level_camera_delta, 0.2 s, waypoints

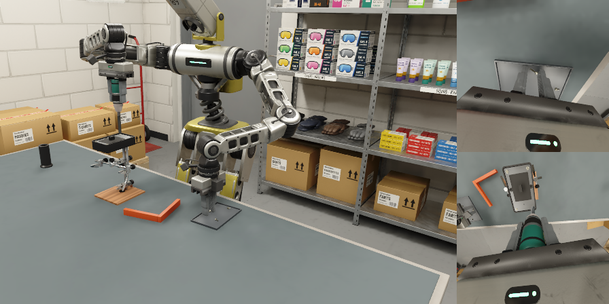R -364 268 1293, -1 100 0, -88 -1 47, 34. L -50 580 1110, 0 100 0, 63 0 78, 22. Base. Camera 595, 1 33 94, 100 -2 0

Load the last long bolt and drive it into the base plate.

R500499500500500500466 L500500500500500500501
